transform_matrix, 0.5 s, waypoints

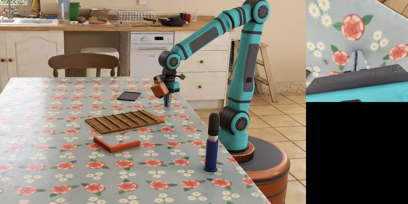R 474 -107 782, 0 0 -100, -7 100 0, 6. Base. Camera 1828 1266 1395, -64 -70 -30, -74 67 3
matrix: -0.997 -0.071 -0.002 0.474 -0.071 0.997 0.001 -0.107 0.002 0.001 -1.000 0.782; gripper: 0.006
base: 0.000 0.000 0.000

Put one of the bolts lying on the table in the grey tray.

matrix: -0.963 0.269 -0.001 0.483 0.269 0.963 0.004 -0.199 0.002 0.004 -1.000 0.816; gripper: 0.003
